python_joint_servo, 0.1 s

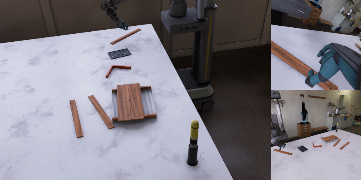R joints 22 80 58 46 -29 101 -105, 500 43 827, -21 -15 -97, -59 80 0, 30, tips 13 10 91, 13 69 91, 5 36 62. Torso joints 513. Base. Camera 704 2144 1802, -10 -80 -59, -98 17 -6
arm.servo_j([0.378, 1.390, 1.015, 0.797, -0.503, 1.764, -1.835])
arm.gripper.move(0.030)
arm.move_thumb(0.013, 0.010, 0.091)
arm.move_index(0.013, 0.069, 0.091)
arm.move_middle(0.005, 0.036, 0.062)
torso.move(0.513)
base.move(0.000, 0.000, 0.000)

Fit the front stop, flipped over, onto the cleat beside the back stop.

arm.servo_j([0.375, 1.394, 1.013, 0.799, -0.505, 1.766, -1.838])
